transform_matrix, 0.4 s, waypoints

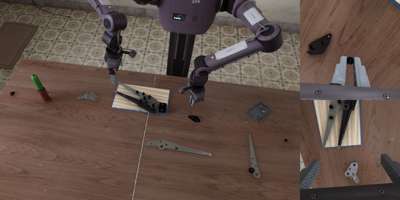R 426 -294 252, -1 1 -100, 100 0 -1, 110. L 405 96 60, 0 0 -100, -89 -46 0, 12. Base. Camera 1210 -23 1170, -57 -8 -81, -15 99 1
right matrix: 0.003 1.000 -0.009 0.426 1.000 -0.003 0.005 -0.294 0.005 -0.009 -1.000 0.252; gripper: 0.110
left matrix: 0.456 -0.890 0.005 0.405 -0.890 -0.456 -0.001 0.096 0.003 -0.004 -1.000 0.060; gripper: 0.012
base: 0.000 0.000 0.000

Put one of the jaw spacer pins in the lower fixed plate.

right matrix: 0.005 1.000 -0.007 0.425 1.000 -0.005 0.016 -0.294 0.016 -0.007 -1.000 0.253
left matrix: 0.449 -0.894 0.001 0.404 -0.894 -0.449 0.004 0.096 -0.003 -0.003 -1.000 0.061; gripper: 0.000
base: 0.060 -0.032 -0.002
